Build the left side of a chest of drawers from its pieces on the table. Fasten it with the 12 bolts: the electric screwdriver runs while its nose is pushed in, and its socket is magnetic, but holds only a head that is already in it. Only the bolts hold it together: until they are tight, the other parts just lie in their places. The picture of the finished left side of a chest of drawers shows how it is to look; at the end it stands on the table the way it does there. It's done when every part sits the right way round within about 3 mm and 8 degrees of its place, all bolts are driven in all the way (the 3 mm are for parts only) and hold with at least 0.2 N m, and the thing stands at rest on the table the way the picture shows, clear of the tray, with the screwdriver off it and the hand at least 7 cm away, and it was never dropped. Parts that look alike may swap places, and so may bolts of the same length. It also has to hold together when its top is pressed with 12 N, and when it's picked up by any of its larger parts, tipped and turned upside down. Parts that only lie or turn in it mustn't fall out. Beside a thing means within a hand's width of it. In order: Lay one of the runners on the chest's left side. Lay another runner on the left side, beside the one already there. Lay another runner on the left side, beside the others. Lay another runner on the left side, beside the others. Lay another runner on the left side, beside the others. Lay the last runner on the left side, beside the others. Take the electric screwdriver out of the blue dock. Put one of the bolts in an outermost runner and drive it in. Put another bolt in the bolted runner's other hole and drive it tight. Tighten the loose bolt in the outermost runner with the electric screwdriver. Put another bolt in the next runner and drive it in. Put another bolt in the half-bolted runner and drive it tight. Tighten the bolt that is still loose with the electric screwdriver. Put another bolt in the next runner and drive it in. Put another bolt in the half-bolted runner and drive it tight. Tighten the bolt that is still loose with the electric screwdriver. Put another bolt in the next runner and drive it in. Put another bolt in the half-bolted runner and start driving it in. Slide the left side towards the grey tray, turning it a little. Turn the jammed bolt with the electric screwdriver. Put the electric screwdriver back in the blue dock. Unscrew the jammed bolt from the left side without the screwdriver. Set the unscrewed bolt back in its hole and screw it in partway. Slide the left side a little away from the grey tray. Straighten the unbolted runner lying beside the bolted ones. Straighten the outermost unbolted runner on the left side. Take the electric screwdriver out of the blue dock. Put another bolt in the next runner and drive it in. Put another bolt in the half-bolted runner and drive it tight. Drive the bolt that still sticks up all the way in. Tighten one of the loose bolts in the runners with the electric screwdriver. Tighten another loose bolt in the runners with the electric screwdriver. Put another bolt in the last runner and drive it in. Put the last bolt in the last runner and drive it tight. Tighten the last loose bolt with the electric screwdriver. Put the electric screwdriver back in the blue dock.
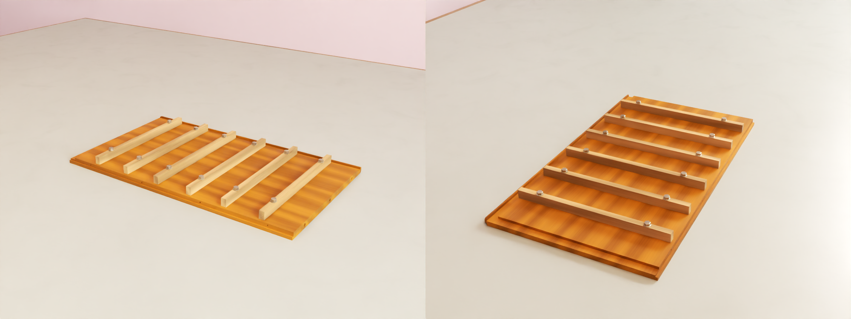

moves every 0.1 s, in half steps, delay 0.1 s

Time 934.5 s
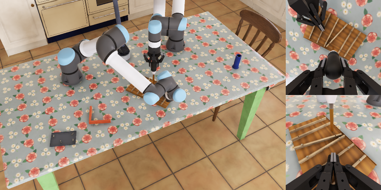C547 R525838571470565570592500539000 L513802596500600495400499497035

L500502500500408500500
L500500500500408500500
L502500501500410500500
L502500501500410500500
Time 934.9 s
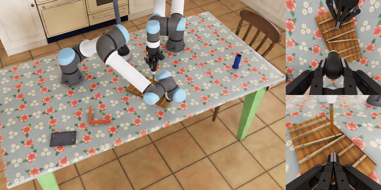C547 R525838571470565570592500539000 L512802596503600496426499433035

L502502501500410500500
L499500502500408500500
L499500502500410500500
L500500500502410501500
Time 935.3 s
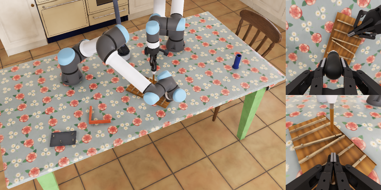C547 R525838571470565570592500539000 L513802596504600498486499401035

L500500500502410501500
L499502502502410501500
L499502502502410501500
L500500500502410501500
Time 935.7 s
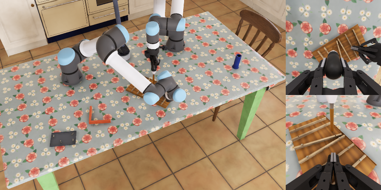C547 R525838571470565570592500539000 L513802596504600501552499415035

L500500500502436501500
hold
L499500502502496501500
hold
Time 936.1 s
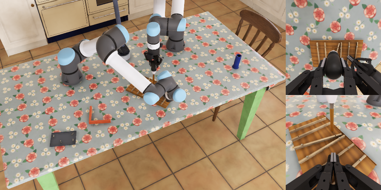C547 R525838571470565570592500539000 L513802596503600503585499447035

hold
L500500500502500501500
L500498500
L500494500
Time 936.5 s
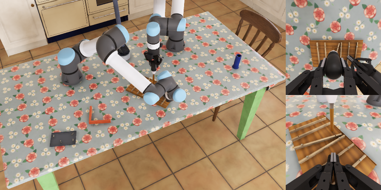C547 R525838571470565570592500539000 L513802596503600503585499447035

L500490500502504501500
L501490498502510501500
L501492498500530500500
L500496500500570500500
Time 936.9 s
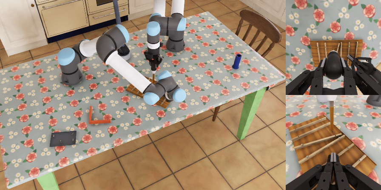C547 R525838571470565570592500539000 L513801596503600504583500444035

L500498500500602500500
L501500498500614500500
L501498498500614500500
L500498500500614500500
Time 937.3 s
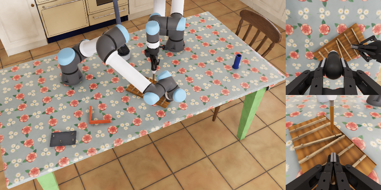C547 R525838571470565570592500539000 L513801596505600501529500404035

L500498500500614500500
L500500500500614500500
L498498499500614500500
L498498499500614500500
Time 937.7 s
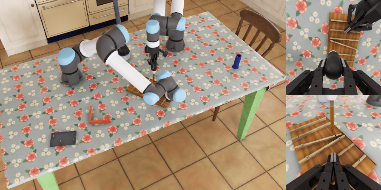C547 R525838571470565570592500539000 L513801596504600497445499416035

L500498500500614500500
L500498500500614500500
L500498500500616500500
L500500500500616500500
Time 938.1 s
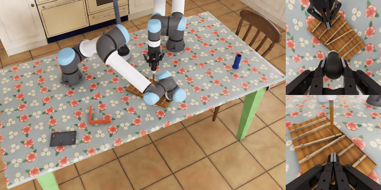C547 R525838571470565570592500539000 L513801596500600495401499488035

L500500500500614500500
L500498500500614500500
L500498500500614500500
L500498500500614500500
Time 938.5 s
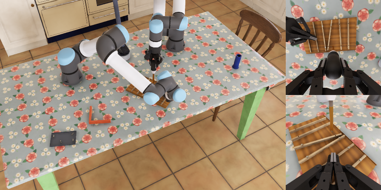C547 R525838571470565570592500539000 L513801596496600496427499569035

L500498500500614500500
L500498500500614500500
L500498500500614500500
L500498500500616500500
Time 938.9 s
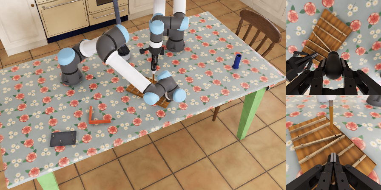C547 R525838571470565570592500539000 L513801596495600500506500600035

L500498500500616500500
L499498502500614500500
L500500500498594499500
L500502500500552500500
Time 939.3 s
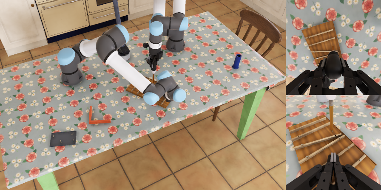C547 R525838571470565570592500539000 L513801596497600504581500559035

hold
hold
hold
hold
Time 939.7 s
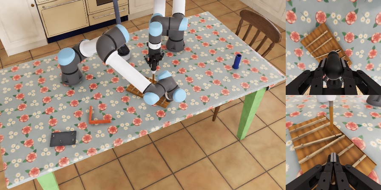C547 R525838571470565570592500539000 L513801596498600505592500539035

hold
hold
hold
L502502501
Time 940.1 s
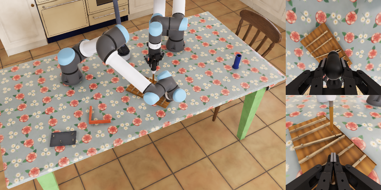C547 R525838571470565570592500539000 L513801596498600505592500539035

L502504501
L501504498
hold
L500502500498490499500
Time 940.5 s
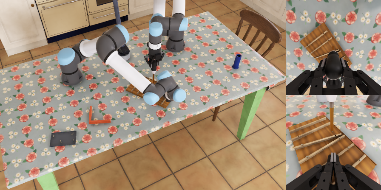C547 R525838571470565570592500539000 L513802596498600505592500539035

L500502500498478499500
L500500500500472500500
L500500500500468500500
L500500500500446500500
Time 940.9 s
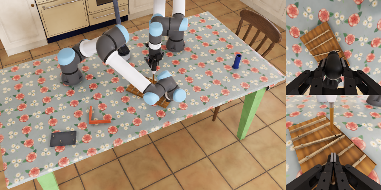C547 R525838571470565570592500539000 L513802596498600504586500551035

L500498500500422500500
L500498500500412500500
L500500500500410500500
L501502498500408500500
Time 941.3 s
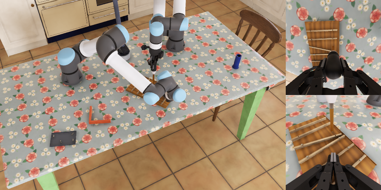C547 R525838571470565570592500539000 L513802596496600502548500588035

L498502499500410500500
L500502500500410500500
L500500500500410500500
L500500500500410500500
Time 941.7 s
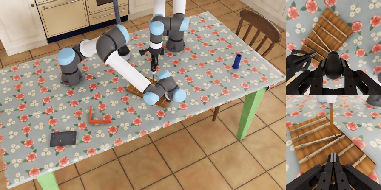C547 R525838571470565570592500539000 L513802596495600499481500598035

L500500500500410500500
L500500500500410500500
L501502498500410500500
L501500498500408500500
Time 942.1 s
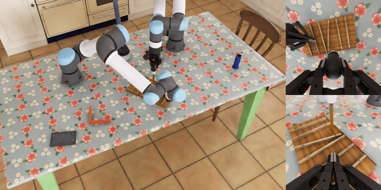C547 R525838571470565570592500539000 L513802596496600496422499563035

L500500500500408500500
L500500500500408500500
L500500500500410500500
L500500500500408500500
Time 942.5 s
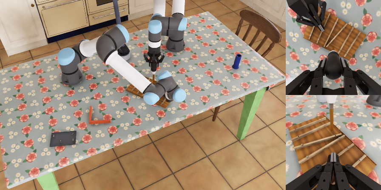C547 R525838571470565570592500539000 L513802596499600495400499499035

L500500500500410500500
L500500500500410500500
L502500501500408500500
L502500501500408500500
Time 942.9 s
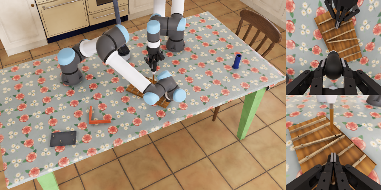C547 R525838571470565570592500539000 L513802596503600496424499435035

L500500500500410500500
L500502500500410500500
L500500500500410500500
L500500500500408500500
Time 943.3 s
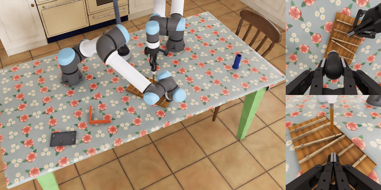C547 R525838571470565570592500539000 L513802596504600498484499401035

L500500500500408500500
L500500500500410500500
L500500500500410500500
L500500500500410500500
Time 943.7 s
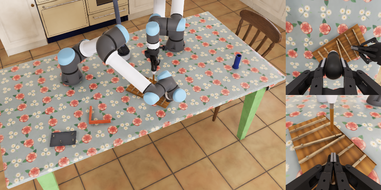C547 R525838571470565570592500539000 L513802596504600502551499414035

L500500500500432500500
L500500500500470500500
hold
hold
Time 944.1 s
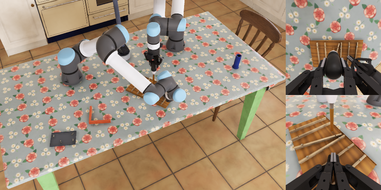C547 R525838571470565570592500539000 L513802596503600504585500447035

hold
hold
hold
L500496500
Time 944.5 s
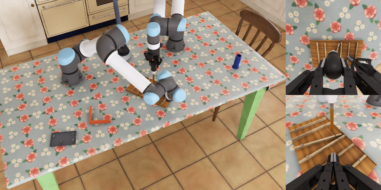C547 R525838571470565570592500539000 L513802596503600504585500447035

L500492500500504500500
L500490500500510500500
L500490500500528500500
L500496500500566500500
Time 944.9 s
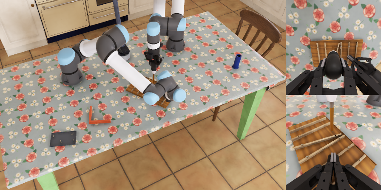C547 R525838571470565570592500539000 L513801596503600503583500444035

L500498500500598500500
L500500500500612500500
L501498498500614500500
L501498498500614500500
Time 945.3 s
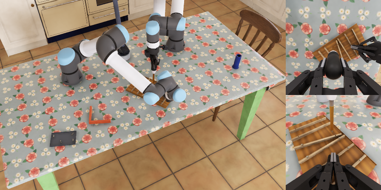C547 R525838571470565570592500539000 L513801596504600501531499405035

L500498500500614500500
L500498500500614500500
L500498500500614500500
L500498500500614500500
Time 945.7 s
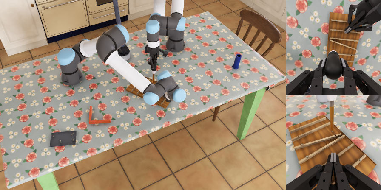C547 R525838571470565570592500539000 L513801596503600497447499415035

L500498500500614500500
L500498500501614498500
L498500499501614498500
L498500499500614500500
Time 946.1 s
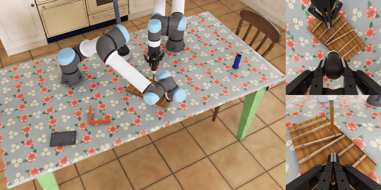C547 R525838571470565570592500539000 L513801596500600495401500486035

L500498500500616500500
L500498500500614500500
L500498500500614500500
L500498500500614500500
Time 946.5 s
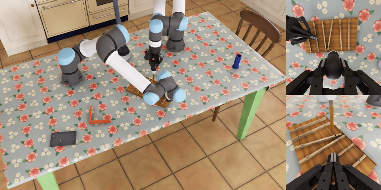C547 R525838571470565570592500539000 L513801596496600496426500567035

L500498500500614500500
L499500502500616500500
L500498500500614500500
L500498500500614500500
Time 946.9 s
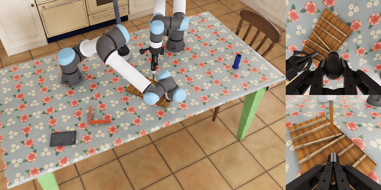C547 R525838571470565570592500539000 L513801596495600500504500600035

L500498500500614500500
L500498500500614500500
L500498500500600500500
L500500500500556500500
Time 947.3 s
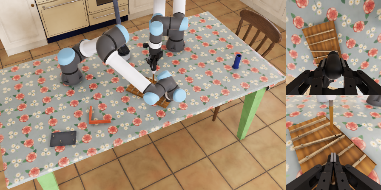C547 R525838571470565570592500539000 L513801596497600504579500561035

L502502501500518500500
hold
hold
hold
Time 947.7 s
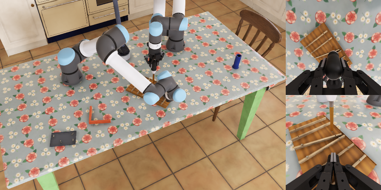C547 R525838571470565570592500539000 L513801596498600504592500539035

hold
hold
hold
hold
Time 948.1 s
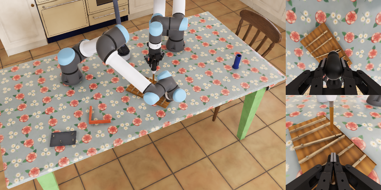C547 R525838571470565570592500539000 L513801596498600504592500539035

hold
L501502498
hold
L500504500500492500500
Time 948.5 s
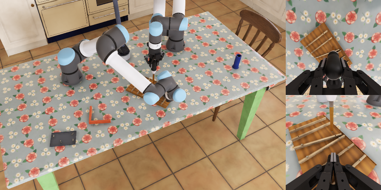C547 R525838571470565570592500539000 L513801596498600504592500539035

L500504500500480500500
L500500500500474500500
L500500500500470500500
L499502502500450500500
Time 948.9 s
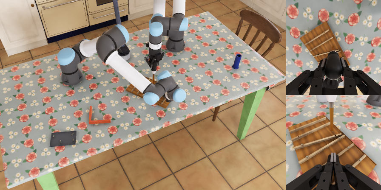C547 R525838571470565570592500539000 L513801596497600504587500550035

L500502500500426500500
L498500499500412500500
L498500499500410500500
L500500500500410500500
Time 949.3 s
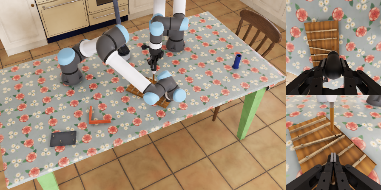C547 R525838571470565570592500539000 L513801596496600503551500586035

L500500500500410500500
L500500500500410500500
L500500500498408499500
L500500500498408499500
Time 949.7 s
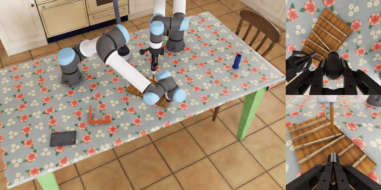C547 R525838571470565570592500539000 L513801596495600500484499599035

L500500500500408500500
L501500498500410500500
L501500498500410500500
L500500500500410500500
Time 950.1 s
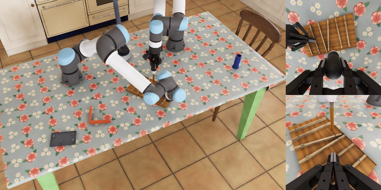C547 R525838571470565570592500539000 L513801596497600496424500565035

L500500500500410500500
L500500500499410502500
L500500500499410502500
L500502500500408500500
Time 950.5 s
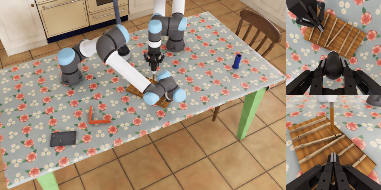C547 R525838571470565570592500539000 L513801596499600495400499502035

L500500500500408500500
L500500500500408500500
L500500500500410500500
L502498501500410500500
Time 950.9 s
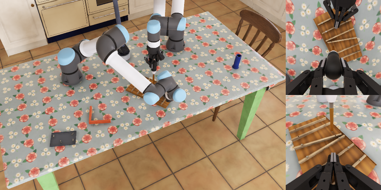C547 R525838571470565570592500539000 L513802596502600496422499437035

L502500501500410500500
L500500500500410500500
L500500500502410501500
L500500500500410500500
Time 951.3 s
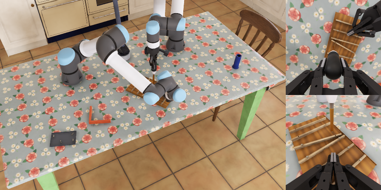C547 R525838571470565570592500539000 L513802596504600498481499402035

L500500500500410500500
L500502500500410500500
L500502500500408500500
L500502500500408500500
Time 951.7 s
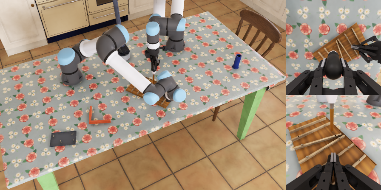C547 R525838571470565570592500539000 L513802596504600502547500412035

L500502500500428500500
L500500500500464500500
L500502500500490500500
hold
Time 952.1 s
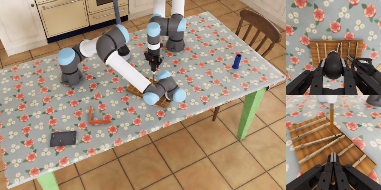C547 R525838571470565570592500539000 L513802596503600504584500446035

hold
hold
L500500500
L500496500
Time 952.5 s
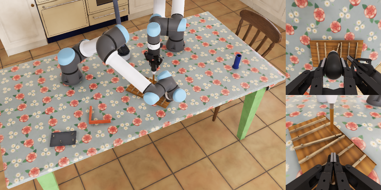C547 R525838571470565570592500539000 L513802596502600504585500447035

L500494500500502500500
L500490500500508500500
L500490500500522500500
L500494500500558500500
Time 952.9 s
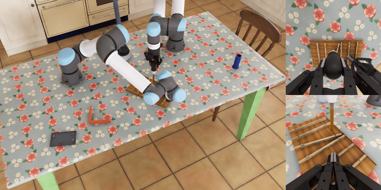C547 R525838571470565570592500539000 L513801596503600504583500445035

L500498500500596500500
L501498498500610500500
L501498498500612500500
L500498500500614500500
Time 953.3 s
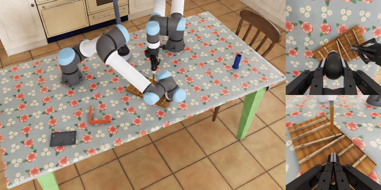C547 R525838571470565570592500539000 L513801596504600501535500407035

L498498499500614500500
L500498500500614500500
L500500500500614500500
L500498500500614500500
